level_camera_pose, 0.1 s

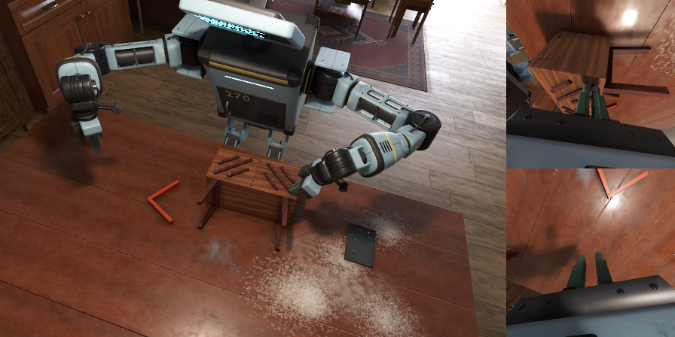R -406 783 791, 0 100 0, 51 1 -86, 18. L 212 847 723, -43 86 27, -42 7 -91, 6. Base. Camera 1019, 7 73 69, 100 -9 0
R399696448500600500551501414018 L553712431457586527458507409006 B500500500

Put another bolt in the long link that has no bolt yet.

R398696448 L553712431457586527458507409000
